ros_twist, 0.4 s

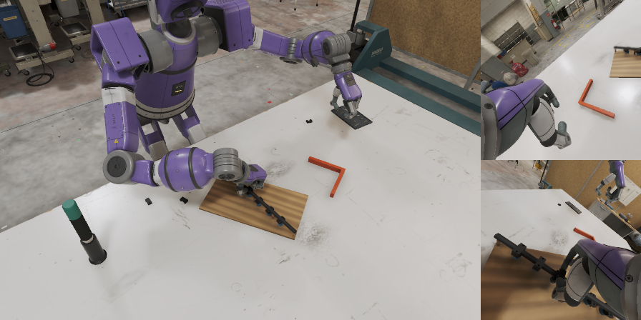R 472 -10 797, -1 -1 -100, -5 100 -1, 9, tips 18 30 106, 18 64 107, 7 45 63, -10 43 55. L 481 370 932, 0 0 -100, -99 17 0, 20, tips 16 -23 106, 17 -71 107, 6 -44 74, -10 -41 66. Base. Camera 1003 -459 1596, -57 44 -69, 61 80 1

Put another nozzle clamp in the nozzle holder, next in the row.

right_twist: {linear: {x: 0.000, y: 0.000, z: -0.010}, angular: {x: 0.00, y: 0.00, z: 0.00}}
right_gripper: {position: 0.000}
right_thumb: {thumb_x: 0.000, thumb_y: 0.000, thumb_z: 0.000}
right_index: {index_x: 0.000, index_y: 0.000, index_z: 0.000}
right_middle: {middle_x: 0.000, middle_y: 0.000, middle_z: 0.000}
right_ring: {ring_x: 0.000, ring_y: 0.000, ring_z: 0.000}
left_twist: {linear: {x: 0.000, y: 0.000, z: 0.000}, angular: {x: 0.00, y: 0.00, z: 0.00}}
left_gripper: {position: 0.020}
left_thumb: {thumb_x: 0.000, thumb_y: 0.000, thumb_z: 0.000}
left_index: {index_x: 0.000, index_y: 0.000, index_z: 0.000}
left_middle: {middle_x: 0.000, middle_y: 0.000, middle_z: 0.000}
left_ring: {ring_x: 0.000, ring_y: 0.000, ring_z: 0.000}
cmd_vel: {linear: {x: 0.000, y: 0.000}, angular: {z: 0.000}}
